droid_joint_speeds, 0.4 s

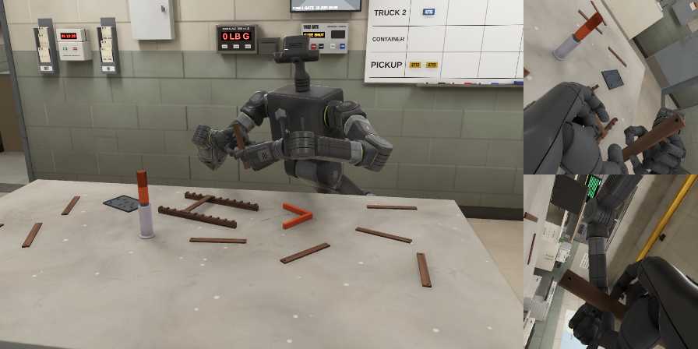R joints 58 13 -37 93 109 -54 -123, 524 113 226, 53 84 -15, -79 55 28, 7, tips 18 31 106, 18 62 108, 7 45 63, -10 43 56, -22 41 51. L joints 82 49 -58 72 138 -71 33, 564 173 253, -48 -86 -14, -85 42 33, 18, tips 17 -24 106, 17 -70 107, 6 -44 74, -10 -40 66, -21 -39 59. Torso joints 179. Base. Camera 1555 1134 618, -70 -64 -31, -67 74 -1

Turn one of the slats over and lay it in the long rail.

[0.15, 0.29, -0.23, 0.25, -0.40, 0.14, 0.97, 1.00, -0.002, 0.000, 0.000, 0.000, 0.000, 0.000, 0.000, 0.000, 0.000, 0.000, 0.000, 0.000, 0.000, 0.000, 0.000, 0.21, 0.16, -0.22, 0.05, -0.53, 0.04, 0.35, 0.81, 0.000, 0.000, 0.000, 0.000, 0.000, 0.000, 0.000, 0.000, 0.000, 0.000, 0.000, 0.000, 0.000, 0.000, 0.000, 0.000, 0.000, 0.000, 0.000]
